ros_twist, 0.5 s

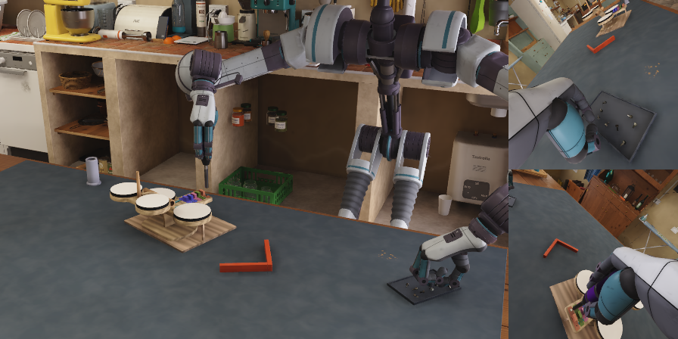R 637 -353 973, -1 -2 -100, 94 34 -2, 26, tips 22 34 153, 33 80 154, 9 80 154. L 766 335 788, -1 -4 -100, -42 90 -3, 0, tips 24 -45 133, 27 -72 136, 9 -54 93. Base. Camera 2017 472 1547, -84 -41 -37, -44 90 0

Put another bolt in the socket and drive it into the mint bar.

right_twist: {linear: {x: 0.000, y: 0.000, z: 0.000}, angular: {x: 0.00, y: 0.00, z: 0.00}}
right_gripper: {position: 0.011}
right_thumb: {thumb_x: 0.000, thumb_y: 0.000, thumb_z: 0.002}
right_index: {index_x: 0.000, index_y: 0.000, index_z: 0.000}
right_middle: {middle_x: 0.000, middle_y: 0.000, middle_z: 0.000}
left_twist: {linear: {x: 0.000, y: 0.000, z: 0.000}, angular: {x: 0.00, y: 0.00, z: 0.00}}
left_gripper: {position: 0.000}
left_thumb: {thumb_x: 0.000, thumb_y: 0.000, thumb_z: 0.000}
left_index: {index_x: 0.000, index_y: 0.000, index_z: 0.000}
left_middle: {middle_x: 0.000, middle_y: 0.000, middle_z: 0.000}
cmd_vel: {linear: {x: 0.000, y: 0.000}, angular: {z: 0.000}}
